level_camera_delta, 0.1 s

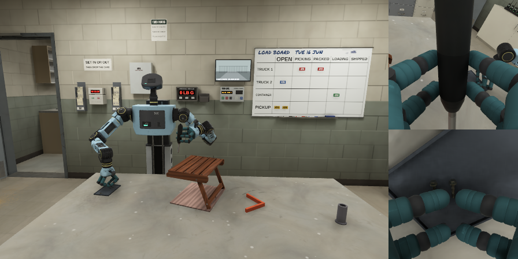R -539 617 1364, 0 100 1, -68 1 -74, 4, tips 19 -10 109, 19 10 109, -19 10 109, -19 -10 109. L -87 296 1379, -79 17 -59, -61 -38 70, 22, tips 18 19 130, 19 -19 130, -19 -19 130, -19 19 130. Base. Camera 625, 0 18 98, 100 0 0

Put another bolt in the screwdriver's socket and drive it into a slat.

R500500500500500500501t500500500i500500500m500500500r500500500 L549477521481500496485t500477490i501535478m501536479r501464479 B500500500
